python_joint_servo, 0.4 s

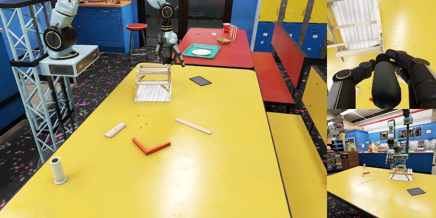R joints 7 24 17 113 -9 42 20, 651 74 249, 3 2 -100, 100 -9 3, 25, tips 0 -22 175, 30 18 178, 0 26 178, -30 95 177. Torso joints 511. Base. Camera 826 -1326 729, -12 86 -49, 99 14 -1
arm.servo_j([0.129, 0.426, 0.300, 1.975, -0.163, 0.728, 0.357])
arm.gripper.move(0.025)
arm.move_thumb(0.000, -0.022, 0.175)
arm.move_index(0.030, 0.018, 0.178)
arm.move_middle(0.000, 0.026, 0.178)
arm.move_ring(-0.030, 0.095, 0.177)
torso.move(0.511)
base.move(0.000, 0.000, 0.000)

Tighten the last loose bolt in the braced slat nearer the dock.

arm.servo_j([0.130, 0.426, 0.300, 1.978, -0.163, 0.724, 0.356])
arm.gripper.move(0.010)
arm.move_thumb(0.000, 0.000, 0.166)
arm.move_index(0.030, -0.002, 0.169)
arm.move_middle(0.000, 0.005, 0.171)
arm.move_ring(-0.030, 0.094, 0.177)
